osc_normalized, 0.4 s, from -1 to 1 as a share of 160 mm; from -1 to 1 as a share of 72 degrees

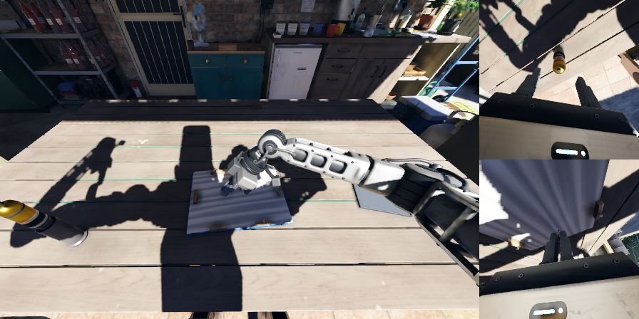R 383 49 59, -14 59 -80, -99 -4 14, 6. L 257 460 241, -1 0 -100, -69 -72 0, 68. Base. Head 1 47. Camera 120 1 481, 68 1 -73, 2 -100 0

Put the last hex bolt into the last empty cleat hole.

[0.016, 0.470, -0.012, 0.044, -0.095, 0.057, 1.00, 0.000, 0.000, 0.000, 0.000, 0.000, 0.000, -0.24, 0.000, 0.000, 0.000, 0.000, 0.000]
